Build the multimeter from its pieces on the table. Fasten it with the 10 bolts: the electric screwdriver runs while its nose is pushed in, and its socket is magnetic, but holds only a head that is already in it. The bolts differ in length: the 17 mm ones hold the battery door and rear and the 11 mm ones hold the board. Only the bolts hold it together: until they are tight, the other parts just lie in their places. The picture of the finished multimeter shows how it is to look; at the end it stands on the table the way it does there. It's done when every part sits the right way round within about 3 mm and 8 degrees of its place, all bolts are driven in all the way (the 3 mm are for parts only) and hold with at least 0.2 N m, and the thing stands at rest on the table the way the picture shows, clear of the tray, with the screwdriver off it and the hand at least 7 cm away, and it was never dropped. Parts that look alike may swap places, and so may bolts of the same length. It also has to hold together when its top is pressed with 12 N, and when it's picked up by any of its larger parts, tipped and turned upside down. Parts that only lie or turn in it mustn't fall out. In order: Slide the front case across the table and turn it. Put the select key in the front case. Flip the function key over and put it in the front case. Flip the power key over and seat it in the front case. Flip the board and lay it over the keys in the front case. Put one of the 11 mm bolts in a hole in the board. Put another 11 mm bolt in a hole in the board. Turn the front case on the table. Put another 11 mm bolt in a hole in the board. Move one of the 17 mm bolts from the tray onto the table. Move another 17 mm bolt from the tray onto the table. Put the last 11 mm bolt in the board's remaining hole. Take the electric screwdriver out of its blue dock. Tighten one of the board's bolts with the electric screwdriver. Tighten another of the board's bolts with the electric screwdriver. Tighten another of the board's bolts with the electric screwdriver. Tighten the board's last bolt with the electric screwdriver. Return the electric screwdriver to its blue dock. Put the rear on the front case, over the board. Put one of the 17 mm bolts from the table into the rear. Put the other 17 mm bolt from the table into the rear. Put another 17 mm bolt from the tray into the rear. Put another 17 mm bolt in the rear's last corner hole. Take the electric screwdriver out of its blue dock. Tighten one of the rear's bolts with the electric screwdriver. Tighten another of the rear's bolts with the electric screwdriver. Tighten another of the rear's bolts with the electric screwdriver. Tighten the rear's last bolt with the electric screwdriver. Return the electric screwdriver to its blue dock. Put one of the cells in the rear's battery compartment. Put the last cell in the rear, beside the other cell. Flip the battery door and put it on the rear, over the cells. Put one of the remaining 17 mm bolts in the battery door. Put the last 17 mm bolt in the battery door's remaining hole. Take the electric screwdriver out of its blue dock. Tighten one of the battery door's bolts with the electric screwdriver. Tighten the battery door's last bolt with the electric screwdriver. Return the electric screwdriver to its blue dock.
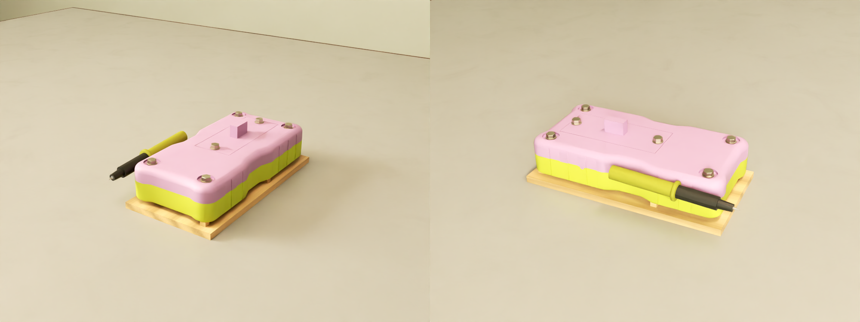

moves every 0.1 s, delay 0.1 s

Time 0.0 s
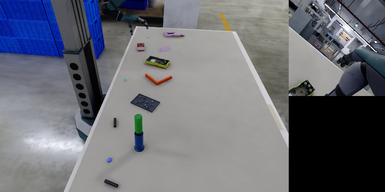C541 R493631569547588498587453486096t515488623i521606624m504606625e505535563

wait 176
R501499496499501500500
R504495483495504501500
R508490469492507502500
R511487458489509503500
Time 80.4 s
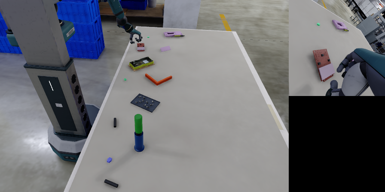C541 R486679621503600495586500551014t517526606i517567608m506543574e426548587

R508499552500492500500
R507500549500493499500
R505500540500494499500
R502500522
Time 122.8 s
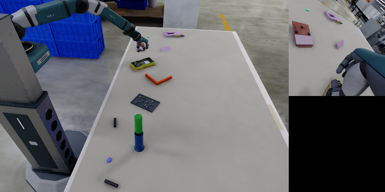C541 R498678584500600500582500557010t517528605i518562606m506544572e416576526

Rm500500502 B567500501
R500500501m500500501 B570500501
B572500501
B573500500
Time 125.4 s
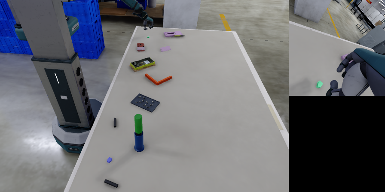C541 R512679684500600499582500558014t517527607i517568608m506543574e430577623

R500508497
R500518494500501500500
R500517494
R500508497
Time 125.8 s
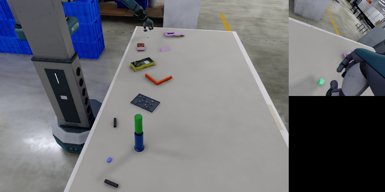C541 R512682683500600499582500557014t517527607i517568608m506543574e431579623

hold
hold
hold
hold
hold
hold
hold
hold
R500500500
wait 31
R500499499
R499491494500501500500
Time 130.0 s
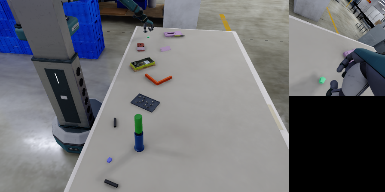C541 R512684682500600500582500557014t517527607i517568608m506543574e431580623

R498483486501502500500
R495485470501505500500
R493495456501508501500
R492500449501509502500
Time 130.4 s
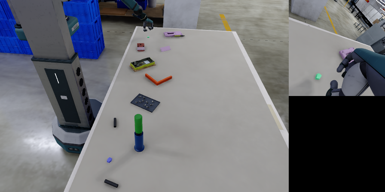C541 R511679676501600501584499554014t517527607i517568608m506543574e431571620

R493501447501509501500
R493500447502510501500
R493500447502510501500
R493500447501510501500
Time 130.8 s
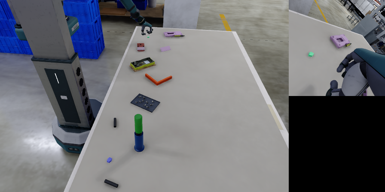C541 R508679655500600503591499542014t517527607i517568608m506543574e432560611

R493500446501510501500
R493499446501511501500
R493499447502511501500
R492500447502512501500
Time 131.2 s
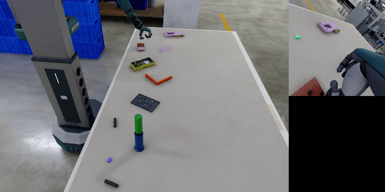C541 R504679633499600506596499528014t517527607i517568608m506543574e433553602

R492501446502512501500
R492500446501512500500
R493499446501512500500
R493500446502512500500
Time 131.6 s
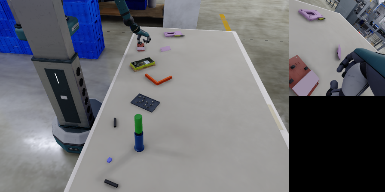C541 R500679612500600509599499511014t517527607i517568608m506543574e434548592

R492501446502513500500
R492500446502513500500
R492500447502513500500
R491500446501513500500
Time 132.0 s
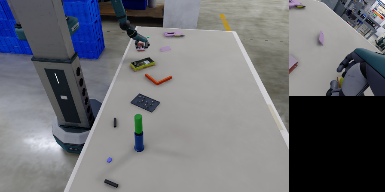C541 R497679591502599512600498492014t517527607i517568608m506543574e434546580

R491500446501514500500
R492499446502514500500
R492500446502514500500
R491500445501514500500
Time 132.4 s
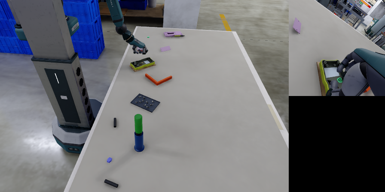C541 R493679569505599514596499473014t517527607i517568608m506543574e433544569

R490500445501514500500
R490500445501514499500
R491500445501514499500t500499500
R492500448501513499500
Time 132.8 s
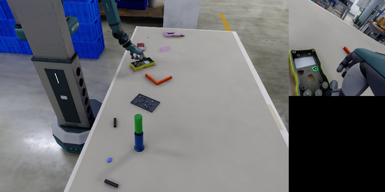C541 R490679550508599515590499456014t517527607i517568608m506543574e431544557

R492499453501512500500
R494500469501508500500
hold
R499500496
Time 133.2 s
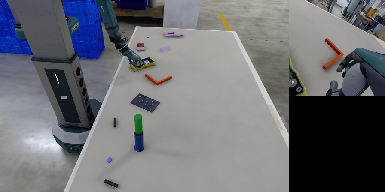C541 R487679531512598516581500441015t517526607i517568608m506543574e428545547

hold
hold
B501500500
B505500500
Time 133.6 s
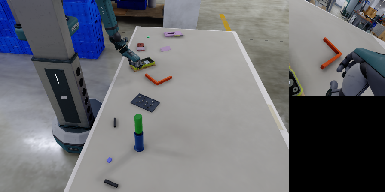C541 R487679529512598515580500440015t517526607i517568608m506543574e428545547

B512500500
B520500500
B528500500
B535500500
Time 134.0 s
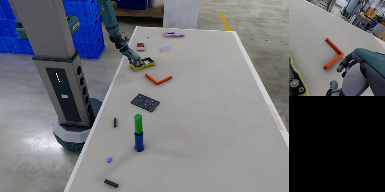C541 R487679533512598515580500440015t517526607i517568608m506543574e429545551

B542500500
B548500500
B554500500
B559500499
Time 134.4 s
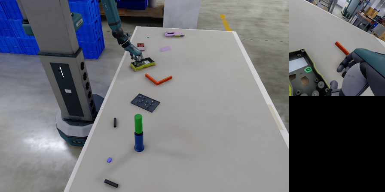C541 R490679550512598515580500440015t517526607i517568608m506543574e431545568

B564500499
B568500499
B571500500
B573500500
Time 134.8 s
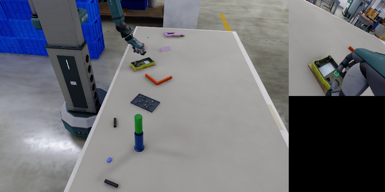C541 R493679576512598515580500440015t517526607i517568608m506543574e435545593

B574500500
B575500499
B575500499
B575500499
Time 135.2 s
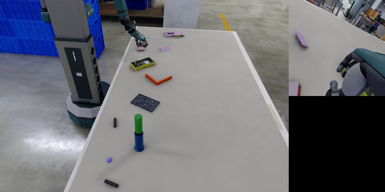C541 R498679606512598515580500440015t517526607i517568608m506543574e439545624

B573500500
B571500500
R500500500 B568500500
B564500499
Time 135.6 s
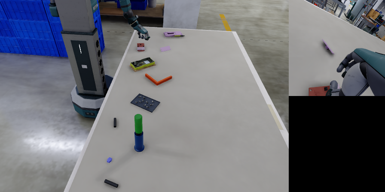C541 R502679636512598515580500440015t517526607i517568608m506543574e444545654

B559500499
R500500499 B554500500
B548500500
R500500500 B541500500
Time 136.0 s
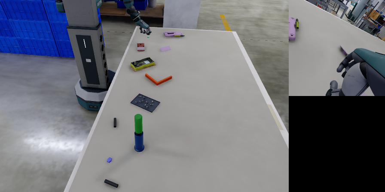C541 R506679661512598515580500440015t517526607i517568608m506543574e447545678

B535500500
B528500500
B521500500
B513500500
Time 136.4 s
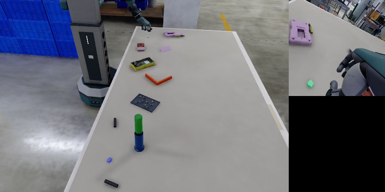C541 R508679676512598515580500440015t517526607i517568608m506543574e450545693

hold
hold
hold
hold
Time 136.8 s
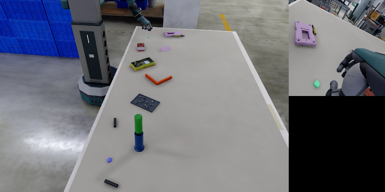C541 R509679679512598515580500440015t517526607i517568608m506543574e450545697

hold
hold
hold
hold
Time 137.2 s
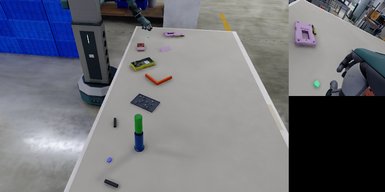C541 R509679679512598515580500440015t517526607i517568608m506543574e450545697

hold
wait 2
R500502501
R500508503
R501514504500499500500
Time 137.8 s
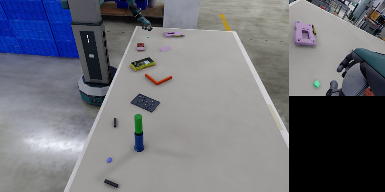C541 R509679679512598515580500440015t517526607i517568608m506543574e450545697

R501516504
R501513503
hold
hold
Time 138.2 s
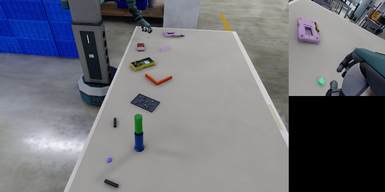C541 R509685681512598516580500440015t517526607i517568608m506543574e453550697

hold
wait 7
R501504502
R503512506500499500500
R505520509501499500500
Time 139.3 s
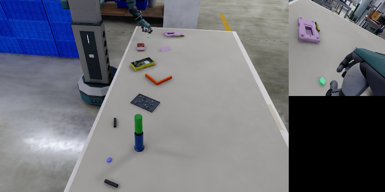C541 R509686681512598516580500441015t517526607i517568608m506543574e453550697

R507525511501499500500
R506525510501499499500
R504521506
R502514502
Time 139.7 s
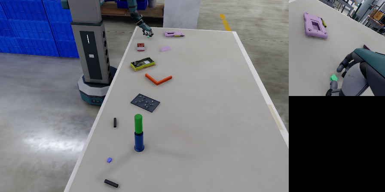C541 R512696685512598517581500442015t517526607i517568608m506543574e458559698

hold
R500501500
Rt501505500i501495500
hold
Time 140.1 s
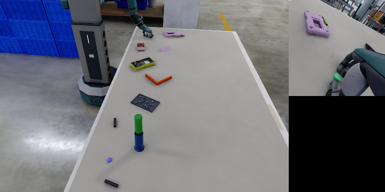C541 R512698685512598517581500442015t517526606i517567608m506543574e459562697

Ri501495500
Ri500495500
Rt500502500i500495500
Rt500502500i501495500
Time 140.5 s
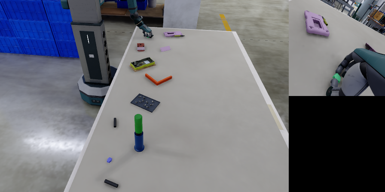C541 R512698685512598517581500442007t518530606i518561608m506543574e459562698

Rt500503500i501495500
Rt500500499i500499499
Rt500504498i501496497m500500498
Rt500507496i501493495m500500497
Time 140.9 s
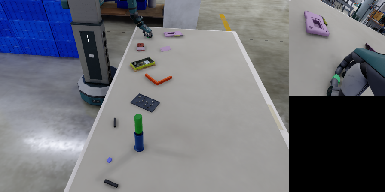C541 R512698685513598517581500442005t518531607i519559609m506543574e459562697

Rt500508496i501492495m500500497
Rm500500497
R500500500498498501500m500500497
R500500500496494503500m500500497
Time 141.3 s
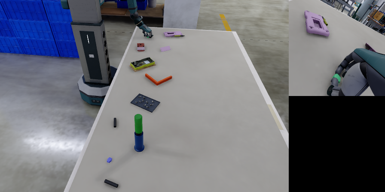C541 R512698685512598517581500442005t518532606i518560608m506544570e459562697

R501499500494491504500m500500497
R501498500494490504500m500500497
R501498500493490503500i502490495m500500497
R500498501493490503500m500500497
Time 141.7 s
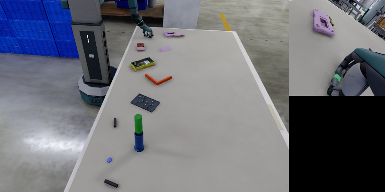C541 R512698685505599510588500453005t518532606i518560608m507544566e459562698

R500499501493490503500
R500499501493489503500m500501498
R500499500493489503500
R500499501493490502500m500501499
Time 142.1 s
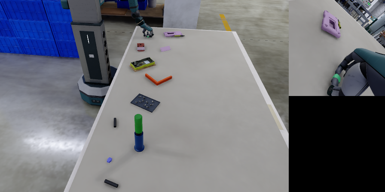C541 R512698685501600502594500465005t518532607i518560608m507544564e459561699

R500500501493490502500
R500500501493490502500
R500500500493490502500t501507496
R500500501493490501500
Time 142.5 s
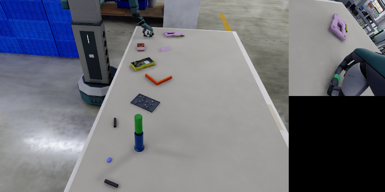C541 R512698685498600490598500481005t518532607i518560608m507545563e459560699

R500500501493490501500
R499500501493490500500
R499500500495493500500
R500500500
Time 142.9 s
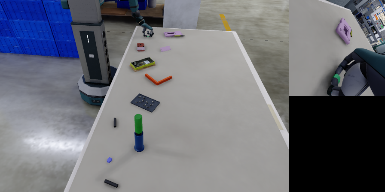C541 R512697684499598481600500494005t518532607i518560608m507545563e459560700

hold
R500500500500500500500
hold
Rt500505498i501493497
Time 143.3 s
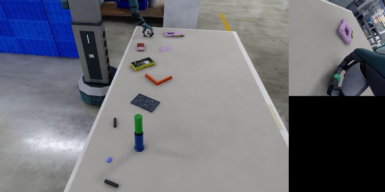C541 R512698684499598479600500496005t518532607i518560608m507545563e459561700

Rt500501499i500498499
Rt500499500i500501500
Rt500496500i500504500
Rt500494500i500507500m500500501
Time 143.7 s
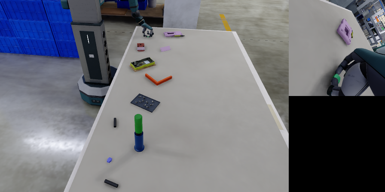C541 R512698684499598479600500496006t518531607i518560608m507545563e459561700

Rt499494501i499508500m500499505
Rt499497500m500498507
Ri499502499m500499507
Rm500500506
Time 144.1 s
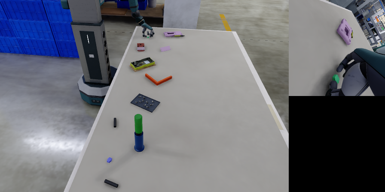C541 R512698684499598479600500496016t517525607i517568608m507543569e459561700

hold
R500497500m500500503
R500485500
R500473500
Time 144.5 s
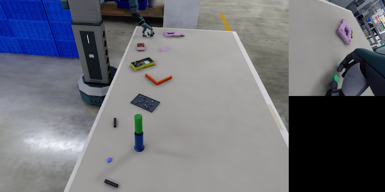C541 R512697684499598479600500496015t517525607i517568608m507543574e459560700

R499469500
R499473499
R500484499
hold
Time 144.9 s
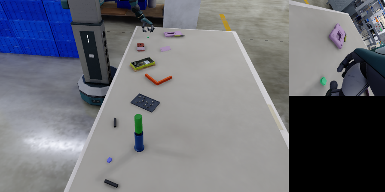C541 R511686684499598479600500496016t517525607i517568608m507543574e455550702

hold
hold
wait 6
R499502498503504500500
R499504496506510499500
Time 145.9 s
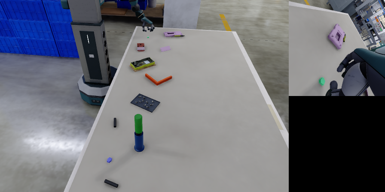C541 R511685684499598479600500496016t517525607i517568608m507543574e455549702

R498506494509514498500
R497507494510515498500
R497508495510516498500
R498507495510515498500
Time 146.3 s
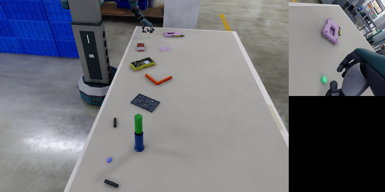C541 R511687682498600490598500479016t517525607i517568608m507543574e455551700

R499504496506509499500
hold
R499500500
hold
hold
